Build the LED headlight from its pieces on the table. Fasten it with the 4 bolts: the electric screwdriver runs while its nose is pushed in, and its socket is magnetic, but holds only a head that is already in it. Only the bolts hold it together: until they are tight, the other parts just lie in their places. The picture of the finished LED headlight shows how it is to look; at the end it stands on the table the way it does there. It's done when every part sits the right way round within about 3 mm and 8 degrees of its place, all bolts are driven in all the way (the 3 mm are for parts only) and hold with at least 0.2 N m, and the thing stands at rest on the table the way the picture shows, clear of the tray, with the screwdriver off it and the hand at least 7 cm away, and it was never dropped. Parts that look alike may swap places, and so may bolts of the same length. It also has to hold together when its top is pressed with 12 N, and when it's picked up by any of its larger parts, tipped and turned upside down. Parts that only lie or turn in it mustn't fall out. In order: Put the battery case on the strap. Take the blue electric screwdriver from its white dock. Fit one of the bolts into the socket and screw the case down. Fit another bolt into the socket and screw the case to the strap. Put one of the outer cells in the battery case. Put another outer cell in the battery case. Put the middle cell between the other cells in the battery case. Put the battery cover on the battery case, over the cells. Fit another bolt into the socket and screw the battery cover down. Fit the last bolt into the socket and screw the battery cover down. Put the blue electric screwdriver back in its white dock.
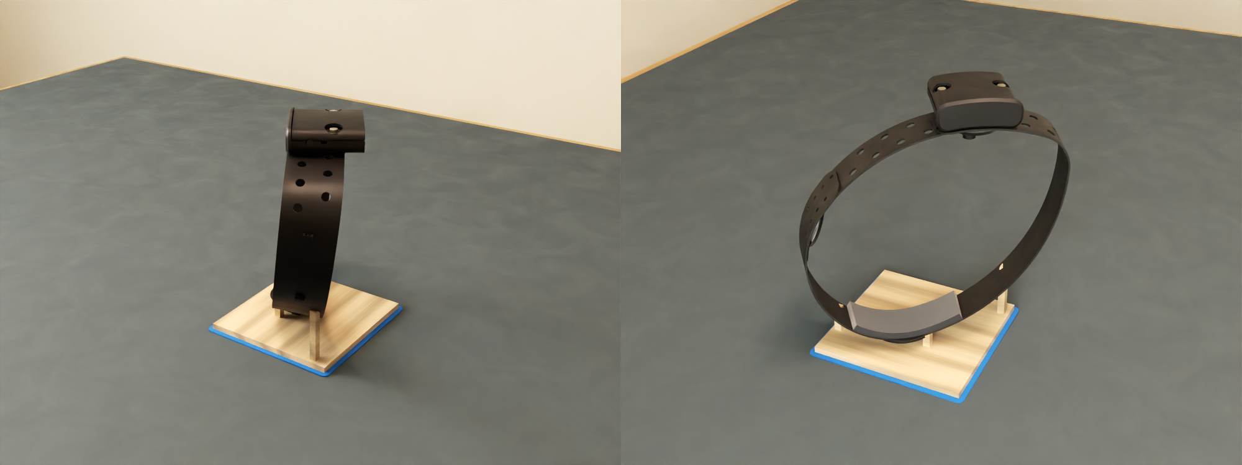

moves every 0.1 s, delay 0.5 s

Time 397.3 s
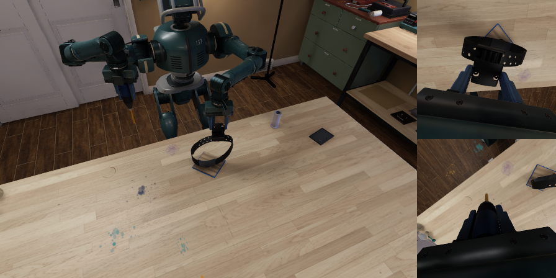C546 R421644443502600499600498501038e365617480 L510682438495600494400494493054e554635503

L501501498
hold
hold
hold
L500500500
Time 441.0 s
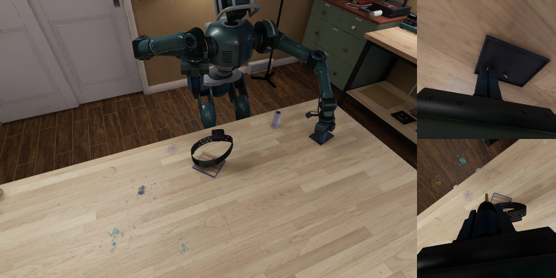C546 R486651468502600499600498502038e430624505 L652731470518598487574495567002e646660550

hold
hold
hold
hold
B500499500
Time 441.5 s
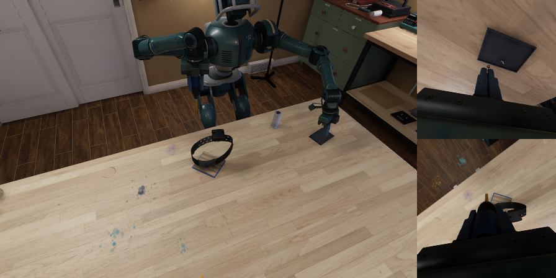C546 R486651468502600499600498502038e430624505 L652717469518598487574496567002e648654551

B500495500
B500488500
B500482500
B500476501
B500472501
B500468501
B500466500
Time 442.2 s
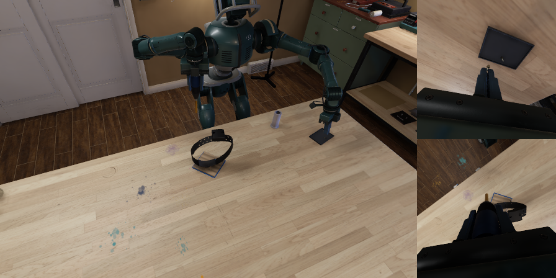C546 R485651468502600499600498502038e428624504 L651716469517598487574496567002e646654551

B500464501
B500464501
B500464501
B500466500
B500469500
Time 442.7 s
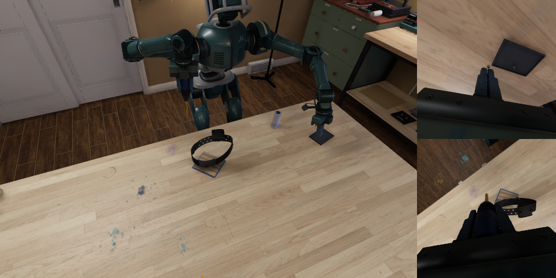C546 R472651462502600499600498502038e414624499 L638716464518598487574496568002e632654545

B500474500
L500500501 B500479501
B500484501
B500489500
hold
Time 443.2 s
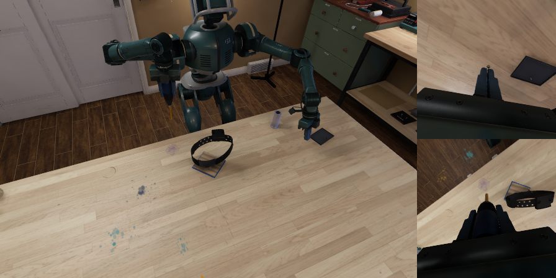C546 R455651455502600499600498502038e397624492 L621716458518598487573495568002e615654539

hold
hold
hold
hold
hold
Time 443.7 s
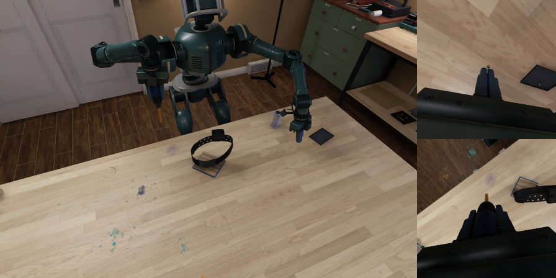C546 R446651452502600499600498502038e390624489 L612716455518598487573495568002e608654536

hold
hold
hold
hold
hold
